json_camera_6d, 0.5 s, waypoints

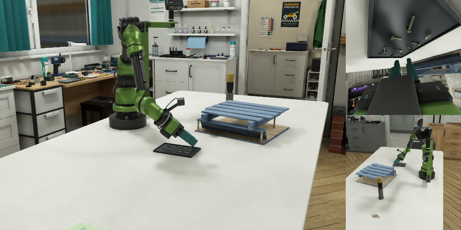R 68 92 1262, 74 58 33, -23 -24 94, 20. Camera 430, 0 -97 -24
{"arm": {"position": [0.068, 0.092, 1.262], "rotation": [-0.628, 0.777, 0.045, -0.233, -0.243, 0.942], "gripper": 0.020}}

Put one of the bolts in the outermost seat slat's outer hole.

{"arm": {"position": [0.069, 0.096, 1.263], "rotation": [-0.621, 0.783, 0.039, -0.237, -0.235, 0.943], "gripper": 0.020}}
